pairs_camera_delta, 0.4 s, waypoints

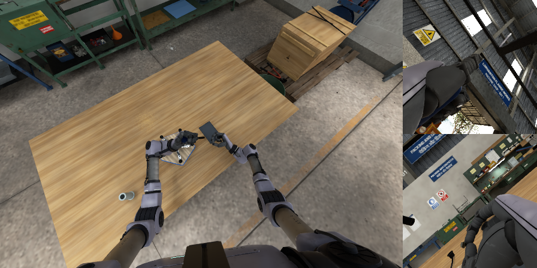R 59 33 836, -100 1 8, 0 -99 13, 0, tips 15 40 108, 21 51 109, 5 44 66, -12 41 59, -28 39 54. L -26 51 563, 78 36 -51, -22 92 31, 0, tips 67 -95 79, 22 -45 77, 5 -43 75, -11 -41 74, -28 -45 74. Base. Camera 890, 0 -36 -93

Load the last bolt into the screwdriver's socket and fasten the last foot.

R: position x=+1 y=+1 z=+1 thumb thumb_x=+1 thumb_y=+2 thumb_z=+0 index index_x=+0 index_y=-3 index_z=-3 middle middle_x=+0 middle_y=-1 middle_z=+0 ring ring_x=+0 ring_y=+1 ring_z=-1 little little_x=+0 little_y=-1 little_z=+1 | L: position x=+2 y=-2 z=+5 rotation rx=+0.5 ry=-0.3 rz=-0.1 thumb thumb_x=-3 thumb_y=-1 thumb_z=+0 index index_x=+0 index_y=+0 index_z=-3 middle middle_x=+0 middle_y=+0 middle_z=-4 ring ring_x=+0 ring_y=-1 ring_z=-3 little little_x=+0 little_y=+0 little_z=-1 | base forward=+0 left=+0 turn_left=+0.0
